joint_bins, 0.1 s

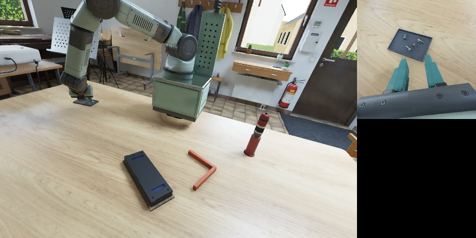R joints 35 64 -15 101 -58 40 -29, 195 -475 65, -57 -46 -68, -63 77 0, 34. Camera 804 250 458, -84 -25 -49, -35 93 12

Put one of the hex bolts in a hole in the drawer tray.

132 136 124 119 127 131 126 92
